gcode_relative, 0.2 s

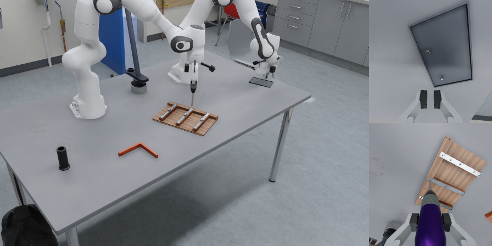R 405 78 211, 1 0 -100, 72 -70 0, 35. L 440 701 68, 2 -5 -100, -4 100 -5, 10. Camera 1582 -1088 986, -61 58 -54, 67 74 4

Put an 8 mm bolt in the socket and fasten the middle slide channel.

T1 G91 G1 X-0.1 Y-0.1 Z0.0 A0.0 B0.0 C0.0 S0.0
T2 G91 G1 X-1.4 Y13.3 Z-13.0 A1.5 B0.7 C1.5 S9.9
